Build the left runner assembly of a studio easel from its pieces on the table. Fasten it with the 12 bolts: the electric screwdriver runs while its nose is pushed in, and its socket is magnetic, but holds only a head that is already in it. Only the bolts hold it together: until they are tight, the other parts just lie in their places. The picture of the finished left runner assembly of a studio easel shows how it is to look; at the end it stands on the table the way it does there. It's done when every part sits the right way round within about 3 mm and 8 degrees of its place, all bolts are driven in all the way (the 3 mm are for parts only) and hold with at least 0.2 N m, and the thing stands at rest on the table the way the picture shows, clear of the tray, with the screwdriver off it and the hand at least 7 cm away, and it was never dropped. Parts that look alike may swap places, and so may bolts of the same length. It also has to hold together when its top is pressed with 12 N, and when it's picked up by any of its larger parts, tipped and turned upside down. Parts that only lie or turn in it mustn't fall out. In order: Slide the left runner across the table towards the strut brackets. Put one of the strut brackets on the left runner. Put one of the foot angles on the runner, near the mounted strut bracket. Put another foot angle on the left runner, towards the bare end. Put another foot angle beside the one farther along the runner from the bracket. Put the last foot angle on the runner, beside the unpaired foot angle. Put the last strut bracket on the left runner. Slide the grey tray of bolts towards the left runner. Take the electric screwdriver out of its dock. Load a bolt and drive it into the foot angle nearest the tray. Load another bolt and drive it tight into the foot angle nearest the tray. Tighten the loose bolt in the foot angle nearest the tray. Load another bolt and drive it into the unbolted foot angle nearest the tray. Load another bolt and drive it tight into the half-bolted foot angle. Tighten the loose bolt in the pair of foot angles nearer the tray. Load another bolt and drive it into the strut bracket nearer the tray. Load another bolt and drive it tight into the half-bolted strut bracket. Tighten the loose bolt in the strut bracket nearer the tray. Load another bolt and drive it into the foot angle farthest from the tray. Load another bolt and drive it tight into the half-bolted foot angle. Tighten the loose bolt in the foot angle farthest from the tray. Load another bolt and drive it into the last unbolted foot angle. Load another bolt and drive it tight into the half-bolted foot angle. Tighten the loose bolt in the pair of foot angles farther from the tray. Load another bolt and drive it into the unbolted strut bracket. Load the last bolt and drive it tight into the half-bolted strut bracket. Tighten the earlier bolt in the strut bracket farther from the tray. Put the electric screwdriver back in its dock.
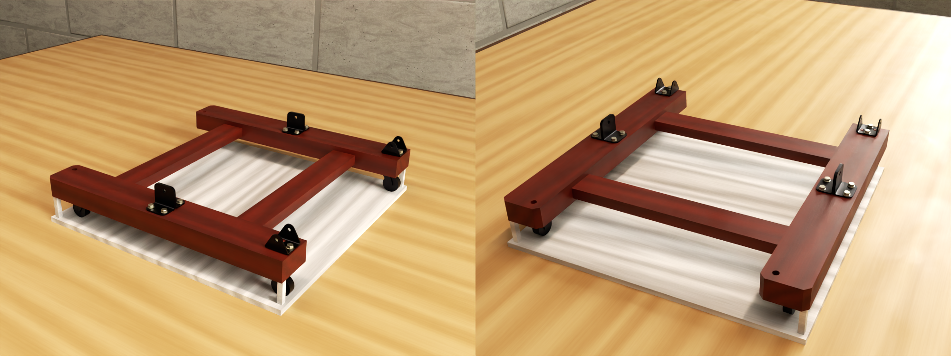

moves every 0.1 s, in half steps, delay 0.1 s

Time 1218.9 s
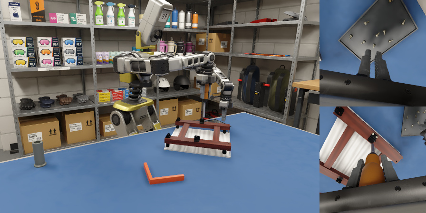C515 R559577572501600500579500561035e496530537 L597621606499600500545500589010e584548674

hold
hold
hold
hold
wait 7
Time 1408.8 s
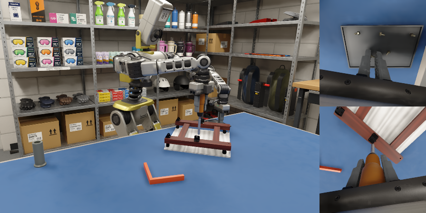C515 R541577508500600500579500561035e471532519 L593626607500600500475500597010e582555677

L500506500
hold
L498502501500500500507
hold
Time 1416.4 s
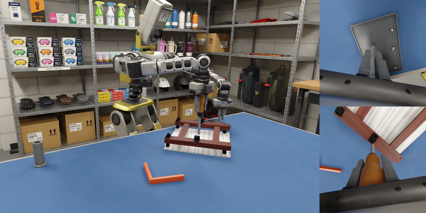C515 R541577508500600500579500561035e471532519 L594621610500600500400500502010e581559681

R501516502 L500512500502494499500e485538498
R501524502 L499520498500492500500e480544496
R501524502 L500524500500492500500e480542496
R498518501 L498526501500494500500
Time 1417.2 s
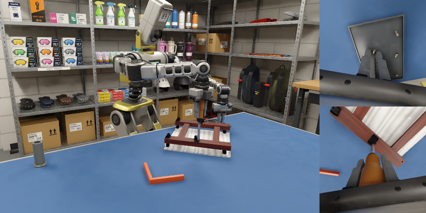C515 R541584508500600500579500561035e470535519 L594627610500600500400500494010e576569679

R499504498 L500502500500500500496
R499508498
R500510500 L498502501500500500497
hold
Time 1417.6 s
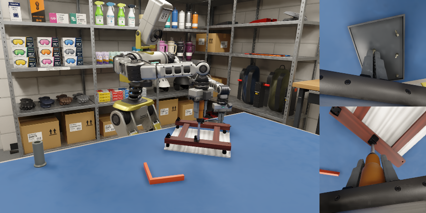C515 R541584508500600501579499561035e470536519 L594628610500600500400500494002e576569679

R502510499
hold
R499510498
R499506498
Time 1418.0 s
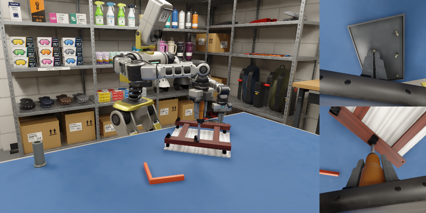C515 R541585508500600500579500561035e470536519 L594628610500600500400500494001e576569680

R499508498
hold
R499508498
hold
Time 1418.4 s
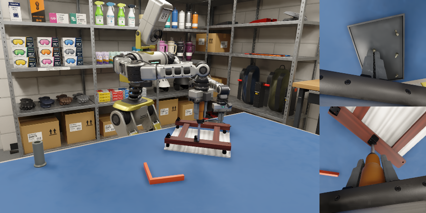C515 R541585508500600501579499561035e470536519 L593628610500600500400500494001e576569680

hold
hold
hold
hold
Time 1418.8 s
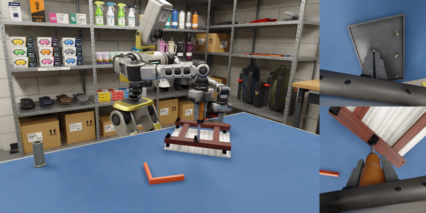C515 R541585508501600500579499561035e470536519 L593628610500600500400500494001e576569680

hold
hold
hold
R500508500
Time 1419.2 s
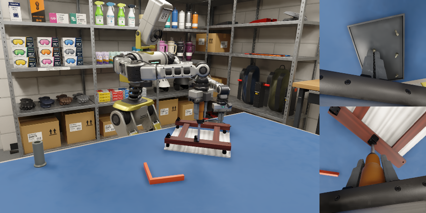C515 R541585508501600500579499561035e470536519 L593628610500600500400500494001e576569680

R500510500
R500512500
hold
hold
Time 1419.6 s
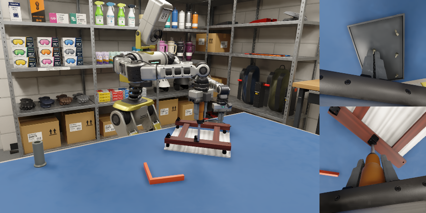C515 R541586508500600500579500561035e470536519 L593628610500600500400500494001e576569680

hold
hold
hold
hold
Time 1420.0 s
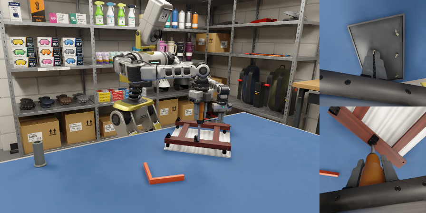C515 R541586508500600500579500561035e470536519 L593628610500600500400500494001e576569680

hold
R500506500
R498502501
R498500501
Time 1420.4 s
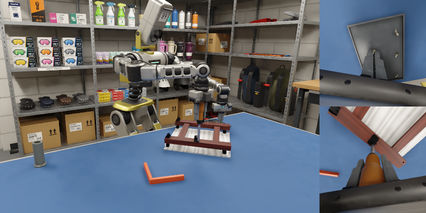C515 R541586508500600500579500561035e470536519 L593628610500600500400500494001e576569680

R498500501
hold
hold
hold
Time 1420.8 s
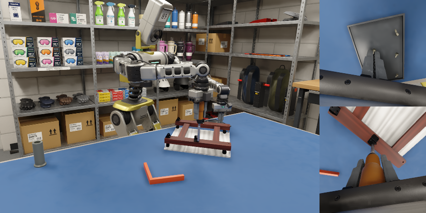C515 R541585508501600500579500561035e470536519 L593628610500600500400500494001e576569680

hold
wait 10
R500500500 L502500499e496508498
R500498500 L500494500
R498492501 L497484497
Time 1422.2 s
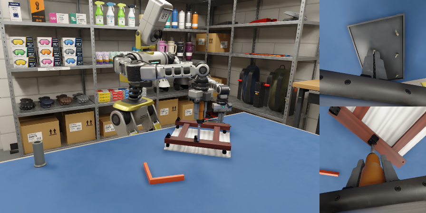C515 R541585508501600500579500561035e470536519 L594628610500600500400500494001e576570680

R498482501 L493470495494504500500
R500470503 L486464491484512500500
R501462510 L474466485470520502500
R503464519 L462470478460528506500
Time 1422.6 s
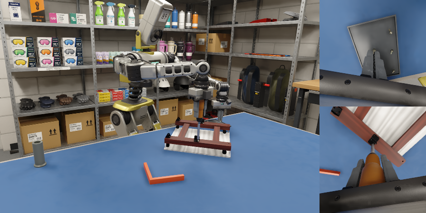C515 R541582508500600500579500561035e470535519 L592622609500600495400500498001e576569682

R503466537 L452474473451536508500
R506472559 L444478469444540512500
R510482579 L440478470442542516500
R515486593 L438474472443542520500
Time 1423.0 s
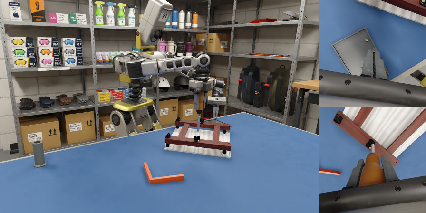C515 R542575517500600500579500561035e471532519 L582616603488591461403498525001e573571695

R516486597 L438474472444540525500
R513486597 L438474475446540529500
R513488594 L438472477450542533500
R513488594 L439472482454542535500
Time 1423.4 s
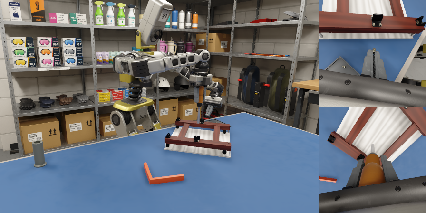C515 R545573538500600500579500561035e476531522 L568610597457564436416498554001e567576700

R515486596 L444474485459536533500
R516486597 L455478488467530529500
R515490599 L469484492477522520500
R515492599e547486539 L482490495488514511500
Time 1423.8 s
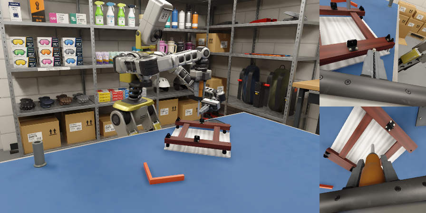C515 R549570559500600500579500561035e485530527 L556605594427529438435499576001e563585692

R513490597 L493496498495506504500
R513492594
R514494586
R514494570
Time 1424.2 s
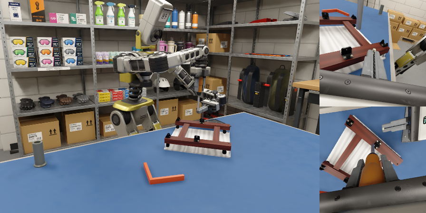C515 R552568581500600500579500561035e496527537 L554603593422522441440500580001e562586689

R509494550
R504496531
R499498514
R500498503
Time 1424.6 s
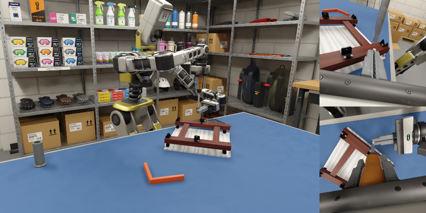C515 R554568593500600500579500561035e502526544 L554604593422522441440500580001e562586689

hold
hold
hold
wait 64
R500502500
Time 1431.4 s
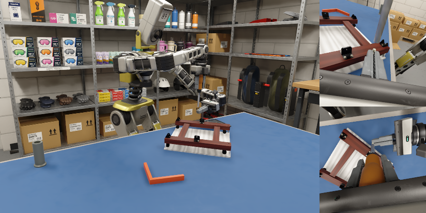C515 R554568593500600501579500561035e502526544 L554604593422522441440500580001e562586689

R500508500
R500512500
R499516498
R497516500 L498498501
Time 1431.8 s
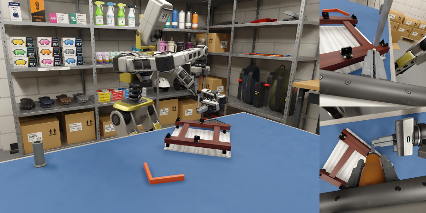C515 R554570593500600501579500561035e502527544 L554604593422522441440500580001e562586689

R498514501
R500508500 L500500500
R500506500 L500498500498500501500
R500506500
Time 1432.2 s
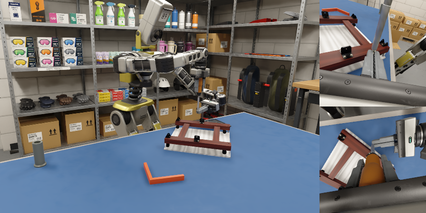C515 R554572593500600501579500561035e502529543 L554604593422522441439500580001e562586689

R500506500
R500508500
hold
R500508500
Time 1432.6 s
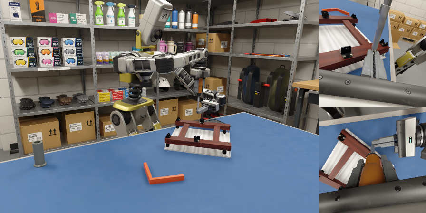C515 R554573593500600501579500561035e502529543 L554604593422522441439500580001e562586689

hold
R500508500
R499508498
R499510498
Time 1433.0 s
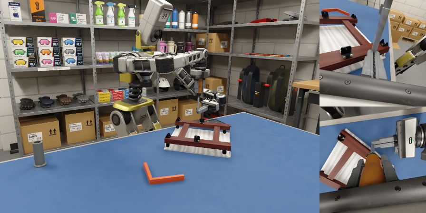C515 R554573593500600501579500561035e502529544 L554604593422522441440500580001e562586689

R499510498
R500508500
R500502500
R500498500
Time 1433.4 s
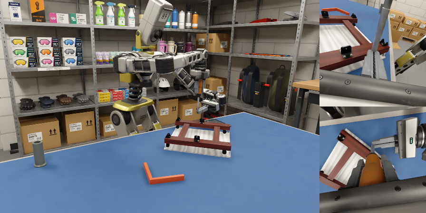C515 R554574593499600501579500561035e502530543 L554604593422522441440500580001e562586689

R500496500
R500496500
hold
hold
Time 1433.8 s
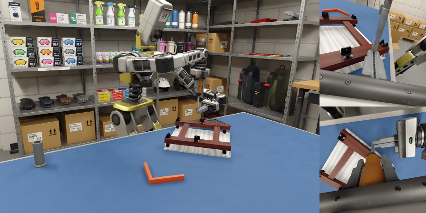C515 R554573593500600500579500561035e502529544 L554603593422522441440500580001e562586689

L500500500
hold
hold
hold
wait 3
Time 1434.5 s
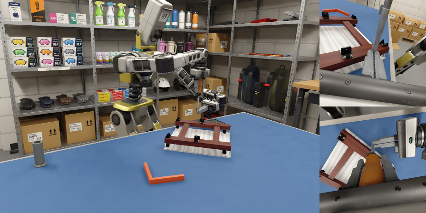C515 R554573593500600500579500561035e502529544 L554604593422522441439500580001e562586689

hold
hold
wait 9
L499500498500500500514
L499500498500500500509
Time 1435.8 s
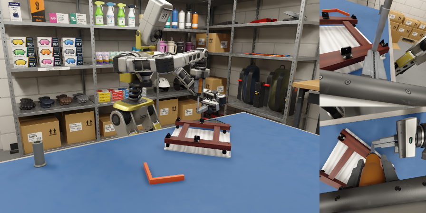C515 R554573593500600500579500561035e502529544 L554604593422522441439500580001e562586689

hold
hold
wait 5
R500496500
R500492500
